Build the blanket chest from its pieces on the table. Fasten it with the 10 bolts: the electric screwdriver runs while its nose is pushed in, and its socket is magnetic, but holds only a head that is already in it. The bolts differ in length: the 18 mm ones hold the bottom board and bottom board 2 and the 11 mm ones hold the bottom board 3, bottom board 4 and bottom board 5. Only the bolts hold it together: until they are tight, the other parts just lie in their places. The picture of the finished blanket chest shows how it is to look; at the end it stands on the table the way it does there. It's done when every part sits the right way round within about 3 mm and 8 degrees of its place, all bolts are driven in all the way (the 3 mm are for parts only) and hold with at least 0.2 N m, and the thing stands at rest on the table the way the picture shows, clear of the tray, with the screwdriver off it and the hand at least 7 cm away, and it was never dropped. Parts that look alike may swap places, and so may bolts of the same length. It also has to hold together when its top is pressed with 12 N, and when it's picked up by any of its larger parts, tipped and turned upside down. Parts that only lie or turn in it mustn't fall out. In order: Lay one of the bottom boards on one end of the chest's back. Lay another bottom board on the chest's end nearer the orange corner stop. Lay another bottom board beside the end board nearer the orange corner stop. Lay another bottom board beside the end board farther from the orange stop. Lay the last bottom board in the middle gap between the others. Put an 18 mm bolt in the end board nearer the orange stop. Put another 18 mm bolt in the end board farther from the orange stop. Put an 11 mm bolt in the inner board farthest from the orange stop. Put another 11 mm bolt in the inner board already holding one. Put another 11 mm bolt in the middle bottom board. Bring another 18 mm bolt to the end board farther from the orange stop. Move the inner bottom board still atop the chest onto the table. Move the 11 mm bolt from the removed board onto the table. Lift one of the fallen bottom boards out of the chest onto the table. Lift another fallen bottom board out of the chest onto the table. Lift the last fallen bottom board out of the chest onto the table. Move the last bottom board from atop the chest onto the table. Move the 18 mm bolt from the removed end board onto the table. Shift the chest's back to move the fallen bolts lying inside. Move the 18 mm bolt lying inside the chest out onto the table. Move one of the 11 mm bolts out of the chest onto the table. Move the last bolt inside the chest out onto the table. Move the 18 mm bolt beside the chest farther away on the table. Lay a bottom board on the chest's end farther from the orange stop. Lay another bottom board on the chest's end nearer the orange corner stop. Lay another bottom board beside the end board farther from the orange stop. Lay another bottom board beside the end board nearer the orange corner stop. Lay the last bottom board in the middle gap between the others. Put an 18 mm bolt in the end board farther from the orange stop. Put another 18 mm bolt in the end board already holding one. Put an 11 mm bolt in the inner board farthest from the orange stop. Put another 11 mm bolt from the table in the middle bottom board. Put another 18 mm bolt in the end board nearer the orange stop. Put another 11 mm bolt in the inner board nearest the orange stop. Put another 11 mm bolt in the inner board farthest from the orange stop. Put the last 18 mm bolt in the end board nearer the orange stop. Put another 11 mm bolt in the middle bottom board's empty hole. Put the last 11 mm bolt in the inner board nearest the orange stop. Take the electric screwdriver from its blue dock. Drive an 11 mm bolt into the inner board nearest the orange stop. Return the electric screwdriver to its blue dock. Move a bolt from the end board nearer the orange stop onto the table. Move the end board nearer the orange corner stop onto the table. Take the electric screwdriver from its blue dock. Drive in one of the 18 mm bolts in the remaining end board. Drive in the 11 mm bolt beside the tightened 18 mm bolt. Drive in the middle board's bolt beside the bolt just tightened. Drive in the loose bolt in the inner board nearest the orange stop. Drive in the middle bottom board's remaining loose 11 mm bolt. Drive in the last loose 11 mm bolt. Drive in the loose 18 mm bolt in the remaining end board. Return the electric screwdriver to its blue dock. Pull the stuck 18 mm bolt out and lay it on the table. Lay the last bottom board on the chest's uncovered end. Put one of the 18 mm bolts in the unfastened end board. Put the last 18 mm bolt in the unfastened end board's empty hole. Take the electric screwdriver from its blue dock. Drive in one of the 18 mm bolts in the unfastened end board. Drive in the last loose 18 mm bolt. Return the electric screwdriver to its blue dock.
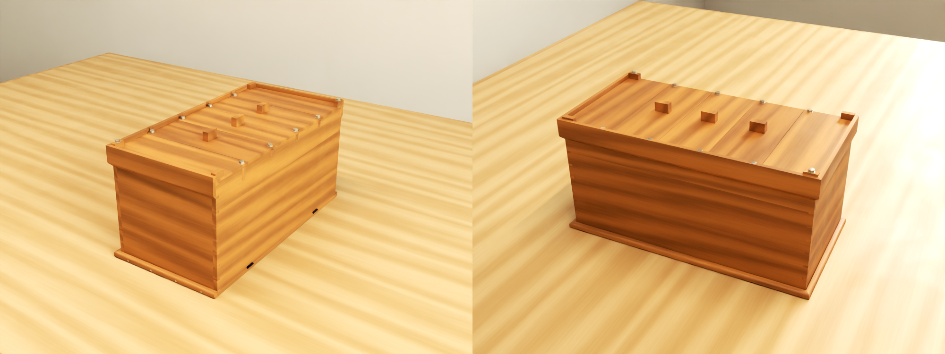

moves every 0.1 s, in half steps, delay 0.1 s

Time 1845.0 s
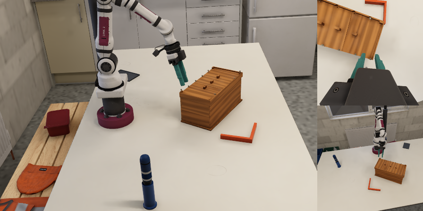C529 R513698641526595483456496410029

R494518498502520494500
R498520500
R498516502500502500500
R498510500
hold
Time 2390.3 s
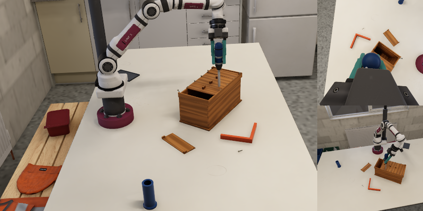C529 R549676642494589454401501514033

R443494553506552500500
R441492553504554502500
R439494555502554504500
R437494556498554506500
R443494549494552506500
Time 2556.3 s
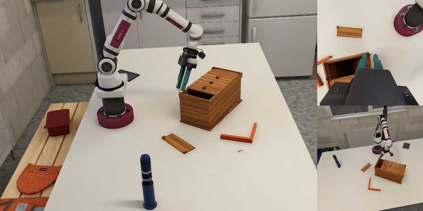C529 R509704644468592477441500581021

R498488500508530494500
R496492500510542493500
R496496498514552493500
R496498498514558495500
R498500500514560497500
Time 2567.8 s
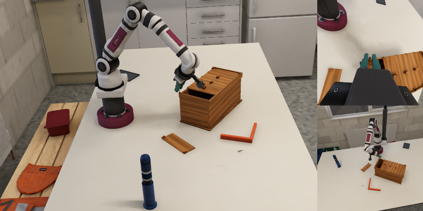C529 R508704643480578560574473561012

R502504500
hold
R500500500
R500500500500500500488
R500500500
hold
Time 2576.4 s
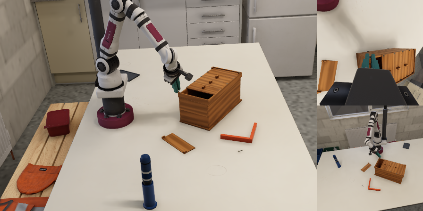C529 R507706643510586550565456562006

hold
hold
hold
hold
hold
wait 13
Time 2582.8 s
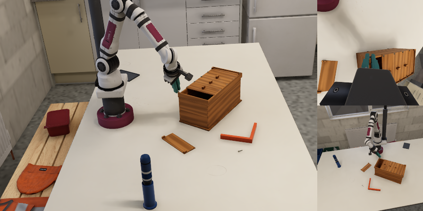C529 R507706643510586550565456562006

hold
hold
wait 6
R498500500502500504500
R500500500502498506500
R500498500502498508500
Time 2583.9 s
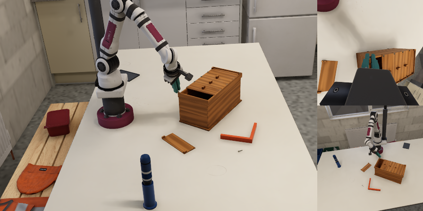C529 R507706643509586550565457562006

R500498500505498512500
R500498500505498514500
R502498500507498516500
R504498500507498516500
R504498500507498516500
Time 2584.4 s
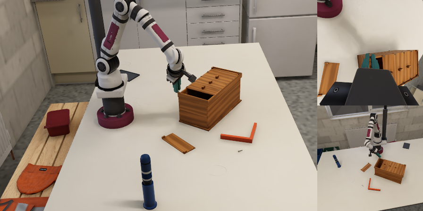C529 R507705643498584554569462562006

R504498500505498516500
R504500500507500514500
R504500502507500514500
R506500502507498514500
R506502502505498514500
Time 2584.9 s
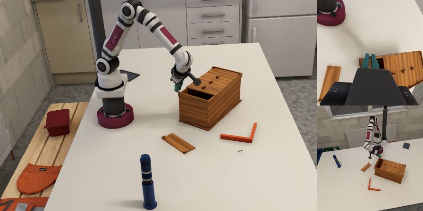C529 R507705643487581557573469561006

R506502500505500510500
R504500500504500506500
R504502500502500504508
hold
R504502500502500500514
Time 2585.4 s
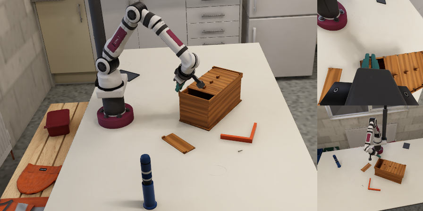C529 R508705643479578559575474561006

R502500500502500498508
R500500500
hold
hold
R500500500500500500504
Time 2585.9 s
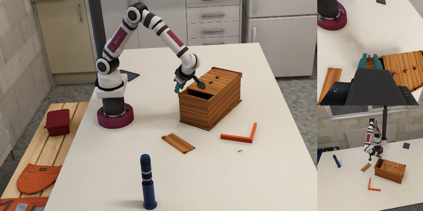C529 R508705643480578560574473561020

hold
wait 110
R500498500500500500506
R500494502
R500490502500498498500
R500486500498496496500
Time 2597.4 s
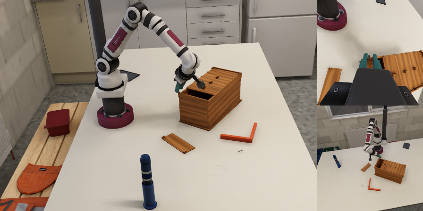C529 R508704643480578560574472561020

R500486498493490488500
R500488500489484481500
R498494502487476475500
R498498500482470469503
R498502500480466465500
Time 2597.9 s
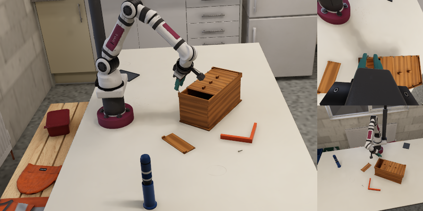C529 R508701643484584552563468571020

R498504500478462465500
R500502500476462469496
R500502498474462469500
R502502498474460471500
R502502500473460473500
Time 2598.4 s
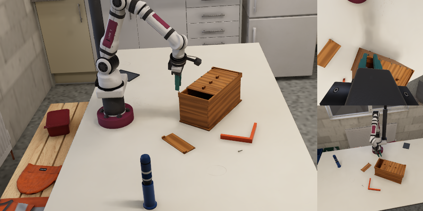C529 R508702643498595530526472592018

R500502500473460475500
R500500500471460478500
R500498500471460480500
R500498500469460480500
R500498500469462482500
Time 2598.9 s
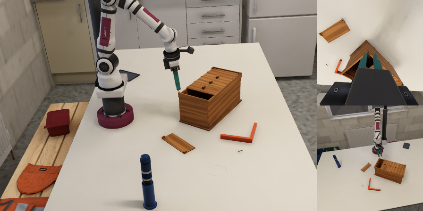C529 R508702643513599506486496599018

R502498500473466485500
R502498500479474489500
R500498500486482493500
R498500500492490496500
R500500500
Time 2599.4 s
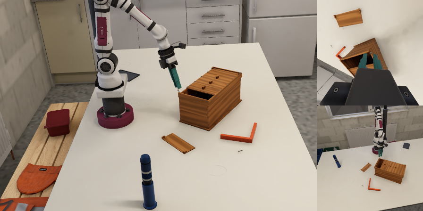C529 R508702644526596490461520590018

hold
hold
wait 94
R500500500500500500494
R500502500500500502500
R498504500500500504500
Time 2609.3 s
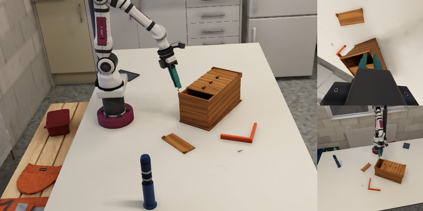C529 R508702644526596489459521589018

R498508500502500508500
R500510498502500508500
R502512498502500506500
R500512500502500506500
R500510500
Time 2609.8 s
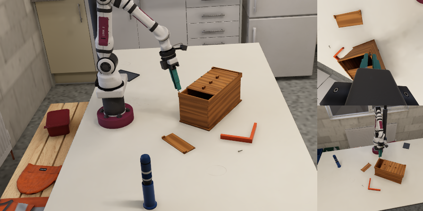C529 R508704643521597490458518589012

R502508500
hold
R500502500
hold
R500500500500500500488
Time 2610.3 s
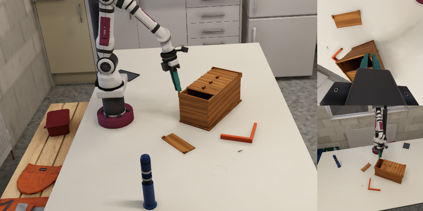C529 R508706643519598491458516589012

hold
hold
hold
hold
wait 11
R500500500498496500500
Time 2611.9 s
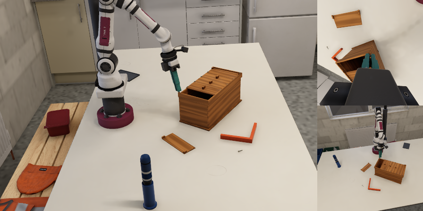C529 R508706643519598491458516589005

R500500500496492500500
R500500500494486502500
R500498500492478502500
R500498500488472503500
R500498500486468505500
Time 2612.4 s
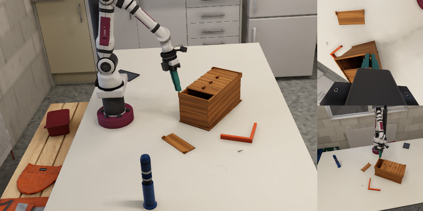C529 R508706643520597488448520583006

R500500500486466505500
R500500500486466505500
R500500500486468507500
R500498502486468507500
R500498502486466509500
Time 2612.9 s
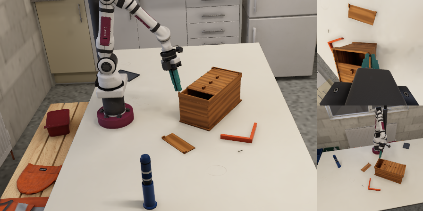C529 R508706643520596482425527561006

R500500500488466509500
R500500500488466507500
R500498500488466507500
R500498500486466509500
R500498500488466509500
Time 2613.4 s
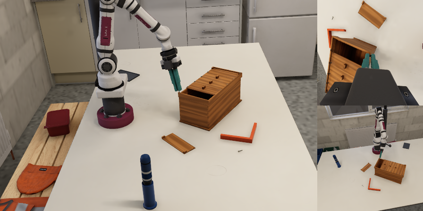C529 R507706644520595477409526532006

R500498500488466507500
R500498500488466507500
R500498500488466507500
R500498500490466509500
R500498500490466509500
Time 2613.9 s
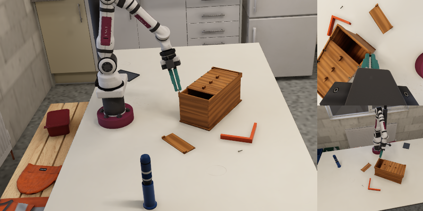C529 R507706643521594474402522500006

R500498500490466507500
R500498500490464507500
R502498500490464507500
R502498500490466507500
R502498500490466507500
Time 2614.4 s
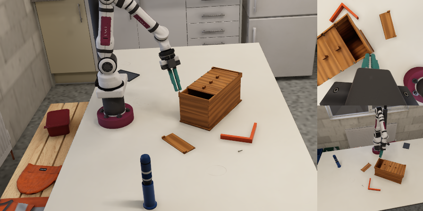C529 R507706643523593473406514468006

R502498502490464507500
R502498502492464506500
R502498500492464506500
R502500498494466506500
R502500498494468504500
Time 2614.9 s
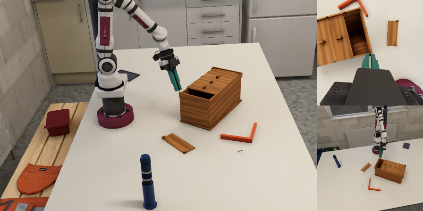C529 R507706643526593474423504437006

R502498500494472504500
R500498502496480502500
R500498502498488502500
R500498500498492500500
hold
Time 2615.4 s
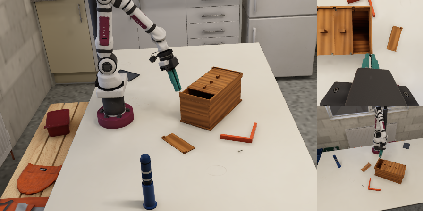C529 R507706643528593476434500425006

R500498500500500500500
hold
hold
hold
hold
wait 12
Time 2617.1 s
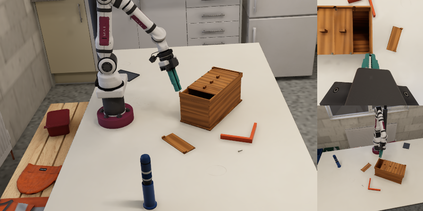C529 R507706643528593476434500425006

hold
hold
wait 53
R500498500500500500508
hold
R500498500500500500514
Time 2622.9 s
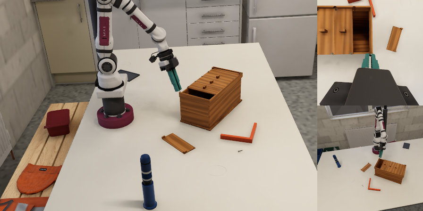C529 R507706643528593476434500425006

R500498500500500500510
hold
hold
hold
R500496500
R500494500500498502500
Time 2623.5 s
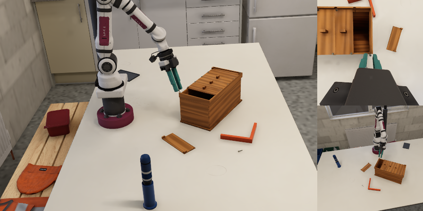C529 R507705643528593476434500425016

R498492500502496504500
R498490500505496510500
R498492500507492518500
R496496500511488525500
R496498502516486529500
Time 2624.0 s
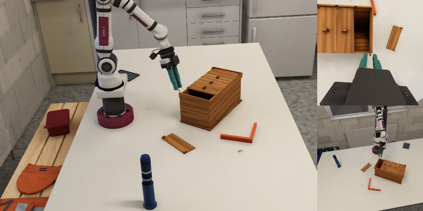C529 R506703643522595480437498423016

R496498502520484533500
R496498502524480537500
R494498502526478537500
R496498502524480533500
R496498502519484527500
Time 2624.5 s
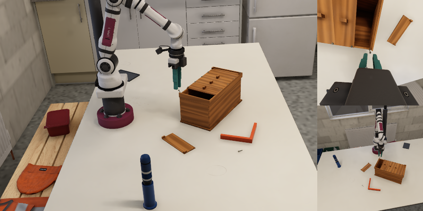C529 R505702643494600500451497413016

R498500500515490519500
R498500500509494512500
R500500500504496506500
hold
hold
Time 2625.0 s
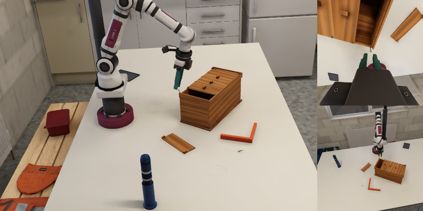C529 R505702643478597510459500409016

hold
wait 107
R500500498500500500496
R500502498
R502504498
R502508500
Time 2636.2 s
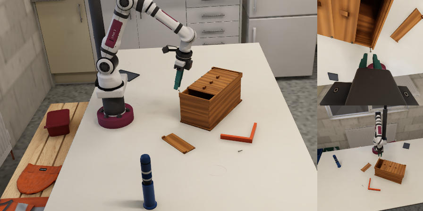C529 R505702643478597510459500409012

R502510500
R502512500
R504510498500498500500
R504508498
R502506500
